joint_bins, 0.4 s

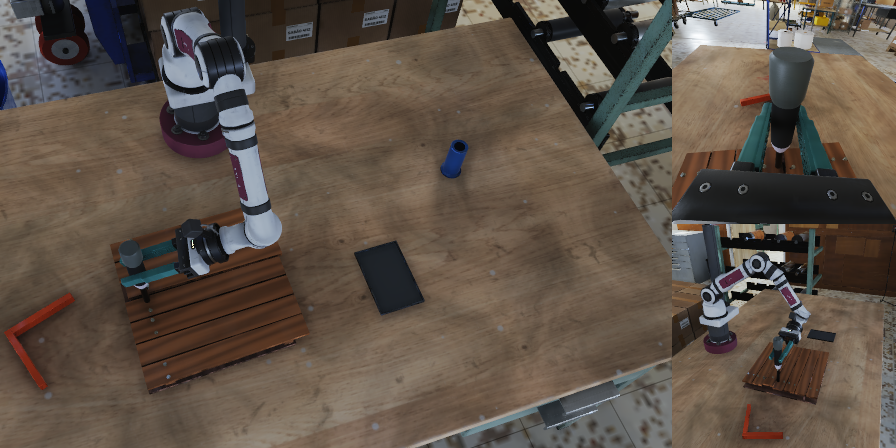R joints -4 52 93 -101 97 -64, 412 -202 163, -11 -94 -31, -99 11 1, 29. Camera 1003 -117 1210, -47 24 -85, 32 94 8

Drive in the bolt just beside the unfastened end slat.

128 125 130 128 127 126 0
